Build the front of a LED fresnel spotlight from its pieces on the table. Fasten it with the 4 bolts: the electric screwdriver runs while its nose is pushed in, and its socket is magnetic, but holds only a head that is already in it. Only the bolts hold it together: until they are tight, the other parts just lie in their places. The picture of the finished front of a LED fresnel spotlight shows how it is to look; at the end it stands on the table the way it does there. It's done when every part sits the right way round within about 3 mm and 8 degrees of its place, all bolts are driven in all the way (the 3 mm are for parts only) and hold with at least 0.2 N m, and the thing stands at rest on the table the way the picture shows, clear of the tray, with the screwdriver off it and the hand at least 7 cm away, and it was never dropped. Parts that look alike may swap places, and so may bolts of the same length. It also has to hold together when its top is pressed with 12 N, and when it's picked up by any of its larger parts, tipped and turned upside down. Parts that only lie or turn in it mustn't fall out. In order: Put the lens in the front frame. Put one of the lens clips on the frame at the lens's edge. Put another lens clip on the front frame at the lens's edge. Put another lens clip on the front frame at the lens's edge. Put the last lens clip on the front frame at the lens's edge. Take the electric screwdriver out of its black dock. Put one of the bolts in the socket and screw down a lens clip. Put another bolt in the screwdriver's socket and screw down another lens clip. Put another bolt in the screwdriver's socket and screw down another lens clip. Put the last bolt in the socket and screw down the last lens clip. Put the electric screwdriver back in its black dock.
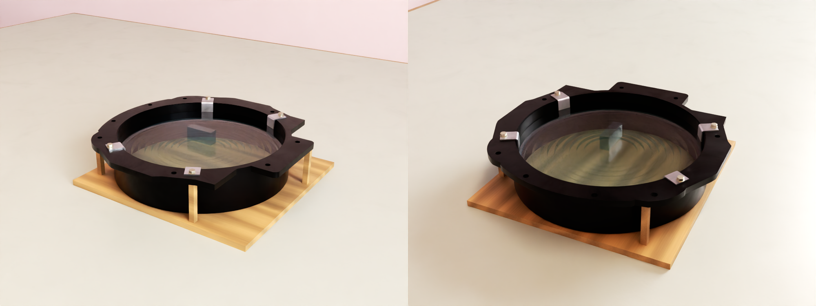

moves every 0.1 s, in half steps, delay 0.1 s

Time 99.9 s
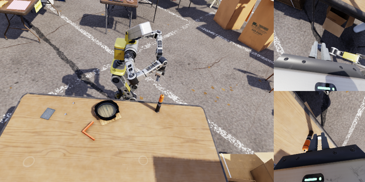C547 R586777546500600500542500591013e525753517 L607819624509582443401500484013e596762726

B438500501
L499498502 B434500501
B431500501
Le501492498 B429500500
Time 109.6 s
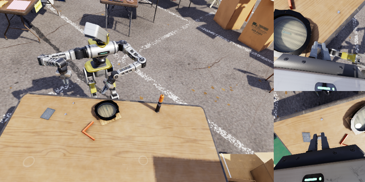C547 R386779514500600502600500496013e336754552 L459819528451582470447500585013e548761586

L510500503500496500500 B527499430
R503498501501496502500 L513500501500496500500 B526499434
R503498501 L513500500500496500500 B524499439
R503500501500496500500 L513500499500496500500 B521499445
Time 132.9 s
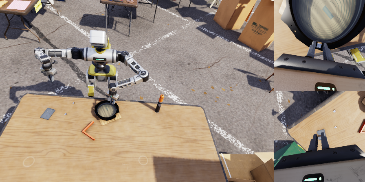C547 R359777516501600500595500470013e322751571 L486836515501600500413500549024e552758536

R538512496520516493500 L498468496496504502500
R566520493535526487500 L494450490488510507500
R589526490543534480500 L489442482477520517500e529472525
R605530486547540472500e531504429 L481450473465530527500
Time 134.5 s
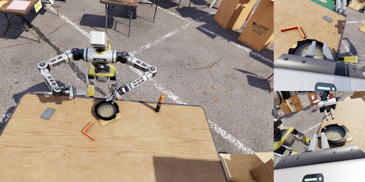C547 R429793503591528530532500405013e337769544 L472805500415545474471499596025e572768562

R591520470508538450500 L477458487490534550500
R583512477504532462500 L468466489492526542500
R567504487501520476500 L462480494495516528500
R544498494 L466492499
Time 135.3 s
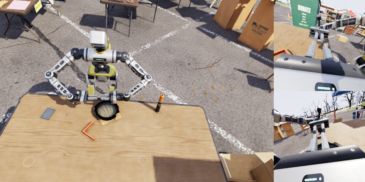C547 R454797497600491504504500400013e346789542 L462796498400508496496500600025e563786556

hold
hold
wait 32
L494502500
L484502499
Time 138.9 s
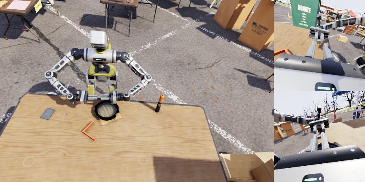C547 R454797497600491504504500400013e346789542 L462796498400509496496500600025e563786556

L474504497
L468504497500502500500
L470504499
L478502499
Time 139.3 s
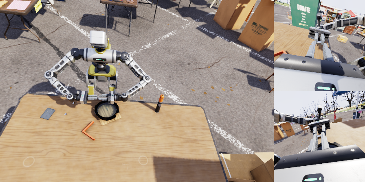C547 R454797497600491504504500400013e346789542 L457797497400508497497500600025e560787553

L486502499
hold
hold
hold
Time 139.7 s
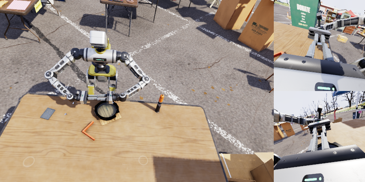C547 R454797497600491504504500400013e346789542 L454798497400509497497500600025e558788551

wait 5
L500500500500500500475
hold
hold
hold
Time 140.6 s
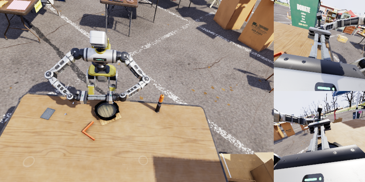C547 R454797497600491504504500400013e346789542 L454798497400508497497499600014e558788551

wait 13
R500500500500500500515
R500500500500500500513
hold
hold
R494500500 L506500500
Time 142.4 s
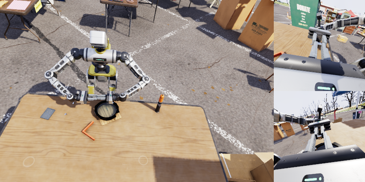C547 R454797497600491504504500400026e346789542 L454798497400509497497500600013e558788551

R484500499 L516498501
R466506497500500502500 L532502501500500494500
R444516492500498510500 L550512500501500480500
R422530487499494520500 L558526500502500462500
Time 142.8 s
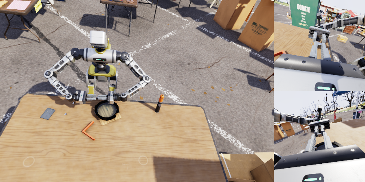C547 R451797497600492504504500400026e345788543 L458798497401510497497500600013e560787553

R411542482499490530500e474454505 L554538498502502446500
R407552478496490538500 L550544498503502436500
R403556476496490542500 L552546496503502432500
R401558478496488542500 L556546498503502432500
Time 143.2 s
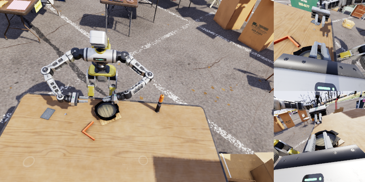C547 R433805493599512509509500400026e339780545 L469805497410544498497499600013e565774553

R401556476494488542500 L556544498503502432500
R403556476492488542500 L558542496501502432500
R403556476492488542500e505474484 L558542496501502430500e475450465
R401556476490488542500 L560540496501502432500
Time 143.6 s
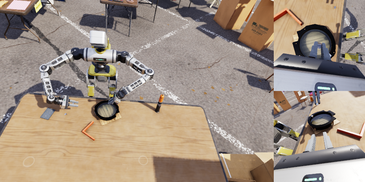C547 R411817488590542516518500402026e338774544 L481814497442582500498499600013e564762548

R399554474490488542500 L560536496501502434500
R401554476490488542500 L554532498500500440500
R405550474488488540500 L540534498500500452500
R417550479489490534500 L524534499499502470500
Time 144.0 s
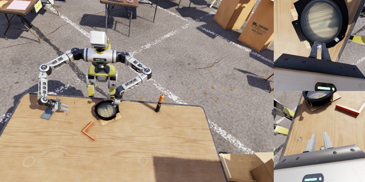C547 R393828484574564519525500403026e340771540 L492821496481598501499499600013e557755540

R443546486491492526500 L510528498501502486500
R472540495495494518500 L502520500
R496530498 L500510502500500500500
R506518500
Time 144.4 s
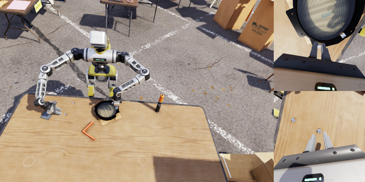C547 R377838480557580519531500405026e343771538 L497828496501600501499499600013e553755537

R506508502
hold
R500500500
hold
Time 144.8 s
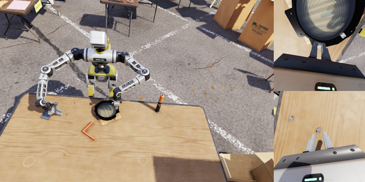C547 R378841480555581519532500405026e343772538 L497828496500600500499500600013e553756537

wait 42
L500502498
L500510498
L500522498
L500528498
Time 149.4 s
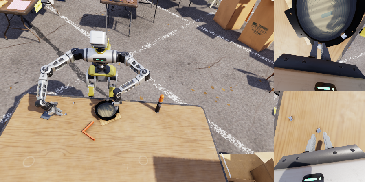C547 R378841480555581519532500405026e343772538 L497830496500600501499499600013e553756537

L502528498
L502522500
L504514500
L502508500
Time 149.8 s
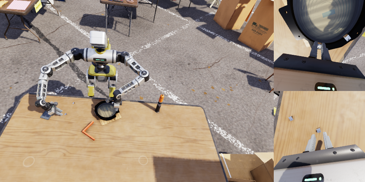C547 R378841480555581519532500405026e343772538 L497835495500600501499499600013e553759536

hold
L500500500
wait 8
L500500502
hold
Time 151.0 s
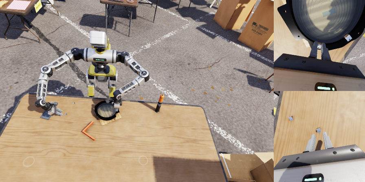C547 R378841480555581519532500405026e343772538 L498836495500600500499500600013e553759536

L500500500500500500515
L500500500500500500511
hold
hold
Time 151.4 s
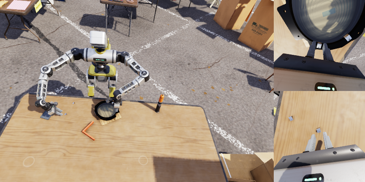C547 R378841480555581519532500405026e343772538 L498836496500600500499500600024e553759536

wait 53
R504504502
R512508504500496500500
R518514507498492502500
R524518509498490502500
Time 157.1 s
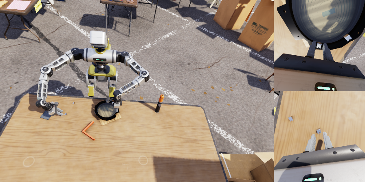C547 R379842481555581520534500406026e343772537 L498836496500600500499500600024e553759537

R522520511500494500500
R518520509
R514516505500498500500
R512512502
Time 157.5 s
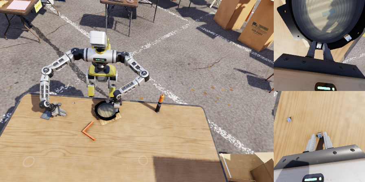C547 R384846482554582521537500407026e344774537 L498836496500600500499500600024e553759537

R506508502500500500500
hold
hold
hold
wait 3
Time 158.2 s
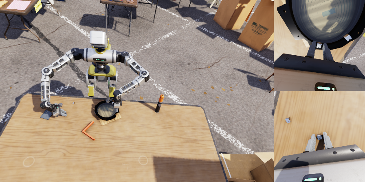C547 R385847483554582521538500407026e345775537 L498836496500600500499500600024e553759537

hold
hold
R500500500500500500474
hold
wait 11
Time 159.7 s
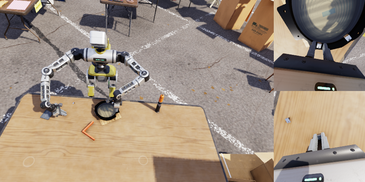C547 R385847483554582521538500407013e345775537 L498836496500600500499500600024e553759537

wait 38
R500492500e500488498 L500490500
R502478500 L500478500500500500505
R516462499498496504500 L512458500498498500500
R536450497498490508500 L530442503500496500500
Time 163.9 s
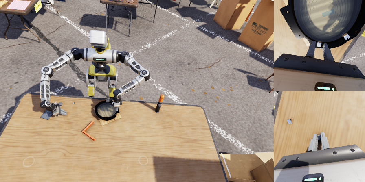C547 R385844483553582521538500407013e344773537 L498833496500600500499500600029e553758537

R566454495493484514500 L556438506500490500500
R592468494491478518500 L582450511500486500505
R604480494489476520500 L598456512500484500500
R606482494487474519500 L602458510502484500504
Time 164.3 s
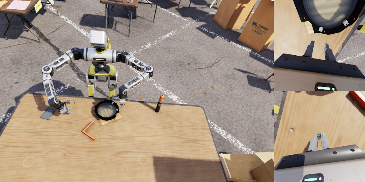C547 R401836482541588523550500413013e347767533 L511821497500600500491500600034e561753545

R604480494485474519500 L602458512502484500500e543484566
R606478492485474519500e578472453 L601458514500484500504
R608478490485476517500 L602456514500482500500
R608478490483476517500 L602456514500482500504
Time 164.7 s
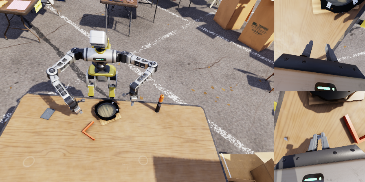C547 R423832480524595520565500424013e361763523 L533811500500600500480500598042e571750559

R606480490483474517500 L602458514502484498500
R609478488481474515500 L602456512502484498504
R609480488481474513500 L602456512500484498500
R604480490481476513500 L602454512500484500505
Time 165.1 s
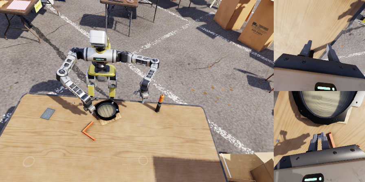C547 R443828478511599512577500436013e383758516 L552803502500600501469499595050e576750570

R590486492482478511500 L602454514500484500500
R572498491486482507500 L602454512500482498504
R544510494492490504500 L600456512500484498500
R516520499496496502500 L596458512500484500500
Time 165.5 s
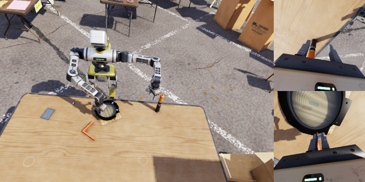C547 R463825476501600501586500449013e403757515 L573794505499600500458500591059e578750576

R502518500 L586462510500486500500
R498508500 L570468507500488498503
L550478504500492498500
L532486503
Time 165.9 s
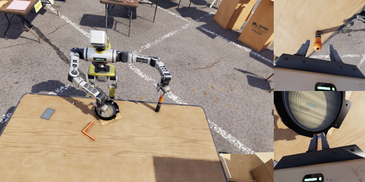C547 R465828476500600499587499451013e406758516 L593785508499600500448500585062e577749576

L516494501500498498500
hold
hold
hold
L500500500
